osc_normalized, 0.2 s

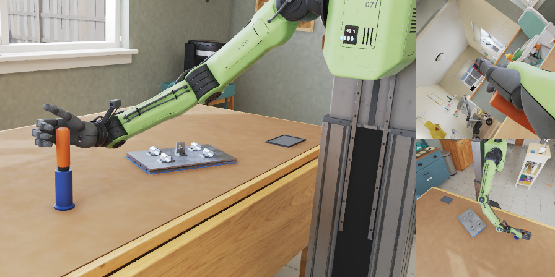R 525 -487 186, 70 71 8, 70 -70 12, 0, tips 65 96 79, 23 80 105, 5 84 111, -13 78 105. Base. Camera 1218 356 466, -80 -54 -25, -57 82 5

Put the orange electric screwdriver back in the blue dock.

[-0.106, -0.115, 0.005, 0.002, 0.004, 0.039, 1.00, 0.000, 0.000, 0.000, 0.000, 0.000, 0.000, 0.000, 0.000, 0.000, 0.000, 0.000, 0.000, 0.000, 0.000, 0.000]
